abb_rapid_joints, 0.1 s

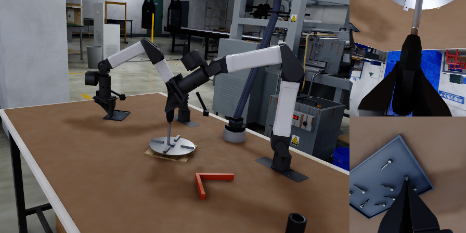R joints -34 32 88 60 90 33, 375 -488 15, 0 0 -100, 92 38 0, 1. L joints 49 0 106 21 91 1, 351 -30 175, 54 -59 -60, 74 67 0, 29. Camera 1032 922 531, -57 -76 -31, -81 58 6
T_ROB_R: MoveAbsJ [-34.5,32.2,87.5,60.3,90.2,32.9], vmax, fine, tool0;
T_ROB_R: g_MoveTo 1.4;
T_ROB_L: MoveAbsJ [48.8,0.0,106.5,20.6,90.8,0.7], vmax, fine, tool0;
T_ROB_L: g_MoveTo 28.6;

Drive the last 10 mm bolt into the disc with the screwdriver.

T_ROB_R: g_MoveTo 0.0;
T_ROB_L: MoveAbsJ [48.8,0.0,106.8,20.2,90.8,0.7], vmax, fine, tool0;
T_ROB_L: g_MoveTo 18.6;
